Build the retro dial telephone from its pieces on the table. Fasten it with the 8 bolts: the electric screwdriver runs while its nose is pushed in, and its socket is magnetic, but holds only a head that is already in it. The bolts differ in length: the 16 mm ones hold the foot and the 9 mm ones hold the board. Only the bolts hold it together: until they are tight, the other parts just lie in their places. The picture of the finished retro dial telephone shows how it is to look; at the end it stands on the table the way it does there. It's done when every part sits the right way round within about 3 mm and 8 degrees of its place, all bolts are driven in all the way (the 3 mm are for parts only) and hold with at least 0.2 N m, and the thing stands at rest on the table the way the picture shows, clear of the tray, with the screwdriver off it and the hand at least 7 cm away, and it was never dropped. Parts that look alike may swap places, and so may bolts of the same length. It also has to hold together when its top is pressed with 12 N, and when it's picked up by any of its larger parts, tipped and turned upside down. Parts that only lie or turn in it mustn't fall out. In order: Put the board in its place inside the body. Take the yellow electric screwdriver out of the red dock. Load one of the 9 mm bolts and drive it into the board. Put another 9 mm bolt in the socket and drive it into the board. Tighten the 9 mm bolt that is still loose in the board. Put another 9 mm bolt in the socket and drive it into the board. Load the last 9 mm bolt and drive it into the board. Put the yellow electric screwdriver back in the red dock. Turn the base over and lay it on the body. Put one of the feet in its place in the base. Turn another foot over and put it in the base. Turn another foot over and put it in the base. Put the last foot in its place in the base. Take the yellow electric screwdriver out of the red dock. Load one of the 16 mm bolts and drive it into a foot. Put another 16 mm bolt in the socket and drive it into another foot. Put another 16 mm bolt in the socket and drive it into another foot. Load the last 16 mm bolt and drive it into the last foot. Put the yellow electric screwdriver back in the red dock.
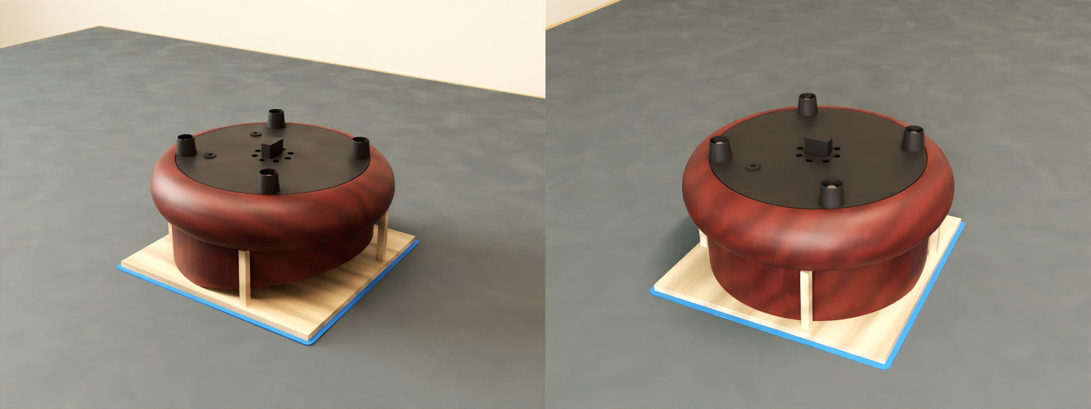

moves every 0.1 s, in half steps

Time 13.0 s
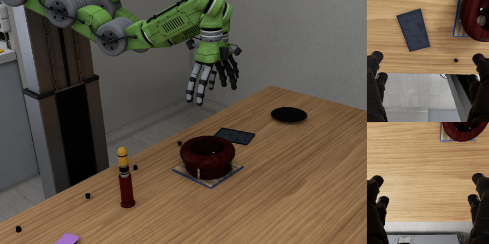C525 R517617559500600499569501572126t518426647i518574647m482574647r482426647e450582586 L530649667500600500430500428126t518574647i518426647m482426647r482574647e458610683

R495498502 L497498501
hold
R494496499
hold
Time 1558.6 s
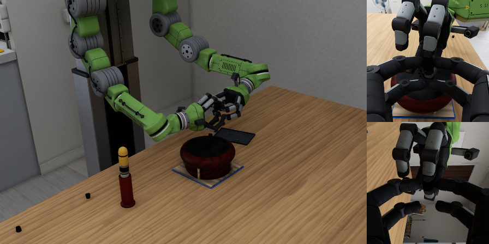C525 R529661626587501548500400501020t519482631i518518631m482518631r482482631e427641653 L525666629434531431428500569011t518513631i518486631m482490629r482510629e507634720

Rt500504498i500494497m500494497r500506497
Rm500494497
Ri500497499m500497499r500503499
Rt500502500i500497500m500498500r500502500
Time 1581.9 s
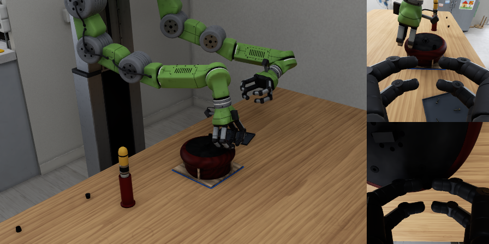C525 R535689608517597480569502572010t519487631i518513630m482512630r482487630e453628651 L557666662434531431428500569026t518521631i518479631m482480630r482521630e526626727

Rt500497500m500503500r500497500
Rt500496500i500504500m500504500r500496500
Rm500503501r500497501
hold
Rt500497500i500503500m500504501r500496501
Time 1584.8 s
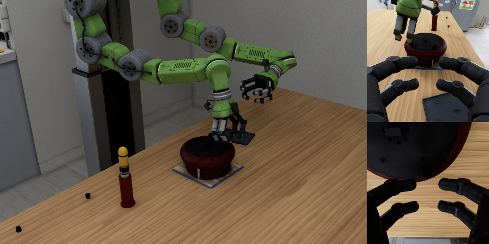C525 R535682608517597480569502572028t519478631i518522631m482522631r482478631e453626651 L557666662434531431428500569026t518521631i518479631m482480630r482521630e526626727

hold
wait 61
R498490499t500499500i500501500m500501500r500499500
R496474498
R496474500
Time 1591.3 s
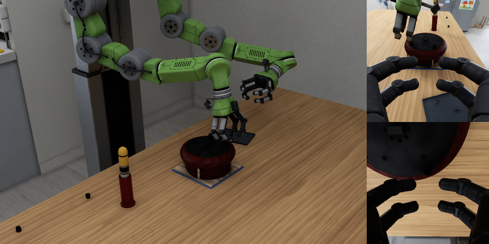C525 R535680607517597480569503572029t519477631i518523631m482522631r482478631e454625651 L557666662434531431428500569026t518521631i518479631m482480630r482521630e526626727

R497488501
R497496501
hold
hold
hold
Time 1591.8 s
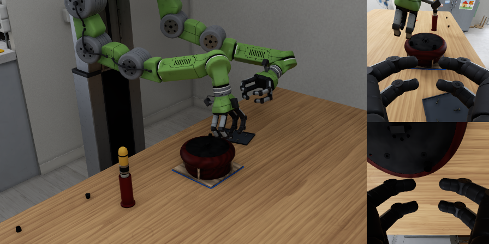C525 R535678608517597480569502572030t519477631i518523631m482523631r482477631e454624651 L557666662434531431428500569026t518521631i518479631m482480630r482521630e526626727

hold
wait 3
B501493500
B502481500
R495500496500500500500 B503468499
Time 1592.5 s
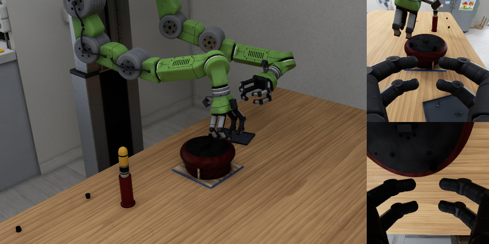C525 R533678605517597480569503572030t519477631i518523631m482523631r482477631e451624648 L555666659434530431428500569026t518521631i518479631m482480630r482521630e524626724

B505457499
B506447499
B506442499
R497498501 B506441498
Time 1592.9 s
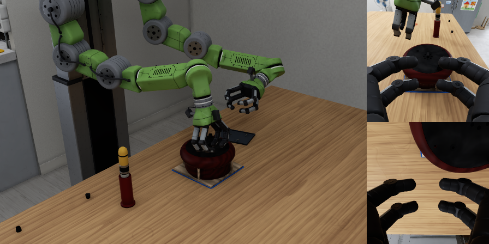C525 R516679584517597480570503572030t519477631i518523631m482523631r482477631e437624631 L539666638434531431428500569026t518521631i518479631m482480630r482521630e510626706

B506444498
B506451499
B505461500
B503472500
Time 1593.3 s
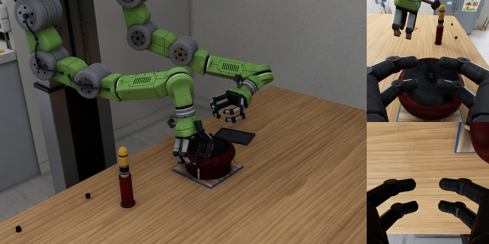C525 R503679567517597480570502572030t519477631i518523631m482523631r482477631e424624613 L526666621434531432428500569026t518521631i518479631m482480630r482521630e497626689

B501485499
hold
hold
hold
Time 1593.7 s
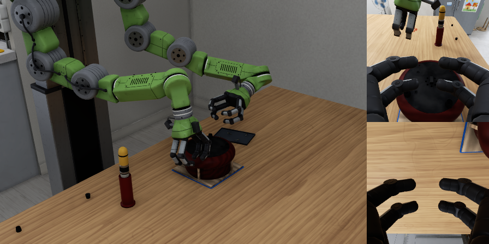C525 R503678566517597480570503571030t519477631i518523631m482523631r482477631e421624610 L525666621434530431428500570026t518521631i518479631m482480630r482521630e495626686

hold
hold
hold
hold
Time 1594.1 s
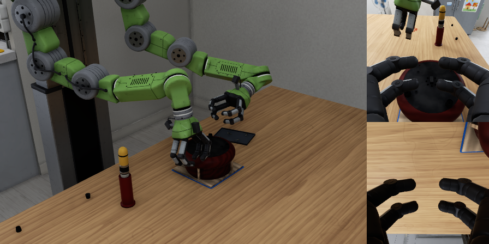C525 R502679566517597480570503571030t519477631i518523631m482523631r482477631e421624610 L525666620434531432428500570026t518521631i518479631m482480630r482521630e495626686

hold
hold
hold
hold
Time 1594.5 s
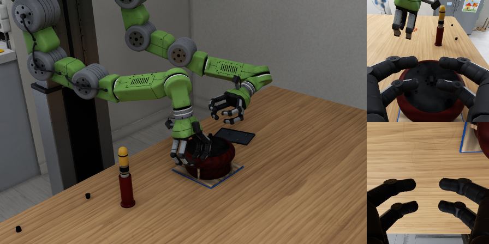C525 R503678566517597480570503571030t519477631i518523631m482523631r482477631e421624610 L525666621434530432428500570026t518521631i518479631m482480630r482521630e495626686

hold
hold
hold
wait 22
R496498498
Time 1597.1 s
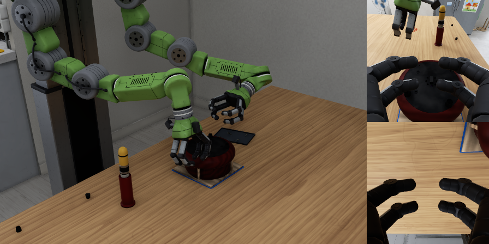C525 R502678566517597480570503571030t519477631i518523631m482523631r482477631e421624610 L525666620434531432428500570026t518521631i518479631m482480630r482521630e495626686

R493498490 L494490495500500496500
R487500479 L488480488498502490500
R477500459 L476470476497502483500
R467502441502500501500 L465460465495502476500m500499500r500501500
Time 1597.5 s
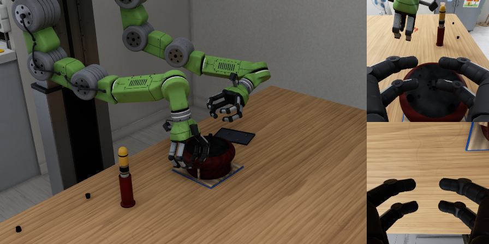C525 R500679561516597480570503571030t519477631i518523631m482523631r482477631e421624608 L523662618436535432429506570026t518521631i518479631m482480630r482521630e491627685

R457500428 L451460452496504470500
R451500419 L442468443496506465500
R445500416499500502500 L433478439494508464500
R443500417501500503500 L427488437494510464500
